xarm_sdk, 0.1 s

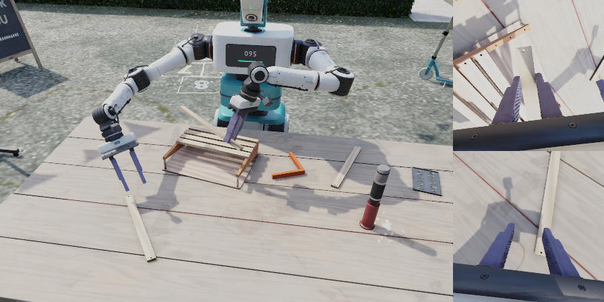R 673 -333 73, 40 46 -79, 60 -78 -16, 50. L 480 -32 168, 16 -33 -93, 85 -44 30, 25. Base. Camera 1597 128 875, -82 -13 -56, -16 99 0
right.set_servo_cartesian([673.4, -333.4, 72.5, -168.9, -35.9, 30.8])
right.set_gripper_position(335)
left.set_servo_cartesian([479.7, -32.3, 167.8, 162.2, 12.1, 58.6])
left.set_gripper_position(169)
base.move(0.0, 0.0, 0.0)

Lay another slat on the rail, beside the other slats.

right.set_servo_cartesian([698.7, -346.2, 62.2, -178.1, -35.2, 32.9])
left.set_servo_cartesian([470.2, -29.9, 145.7, 173.0, 6.7, 70.0])
left.set_gripper_position(100)
